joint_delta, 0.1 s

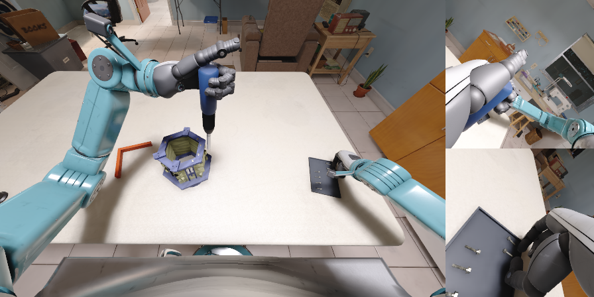R joints -8 60 -4 124 15 -67 60, 428 -424 10, 5 -10 -99, 92 -38 9, 3, tips 17 33 106, 18 61 108, 7 43 74. L joints 54 23 -27 113 114 -68 54, 366 -3 380, -78 -63 -1, -63 77 7, 0, tips 67 -94 80, 22 -50 82, 5 -45 79. Torso joints 242. Base. Head 0 55. Camera 167 0 525, 57 0 -82, 0 -100 0

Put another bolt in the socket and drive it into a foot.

R500500500500499500500499t500500500i499500500m500500500 L503501499500499498500500t498499500i500501495m500501495
